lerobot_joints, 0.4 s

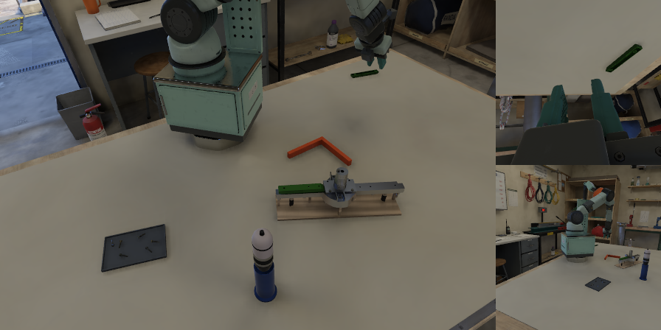R joints -90 51 29 107 53 7 75, -291 458 152, -53 22 -82, -38 -92 -1, 30. Camera 799 422 670, -68 -28 -68, -32 94 -7
{"j1.pos": -89.7, "j2.pos": 50.6, "j3.pos": 29.0, "j4.pos": 106.5, "j5.pos": 53.3, "j6.pos": 6.7, "j7.pos": 75.3, "grip.pos": 32}

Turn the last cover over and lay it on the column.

{"j1.pos": -85.3, "j2.pos": 70.1, "j3.pos": 55.6, "j4.pos": 110.3, "j5.pos": 45.8, "j6.pos": -34.8, "j7.pos": 87.0, "grip.pos": 32}
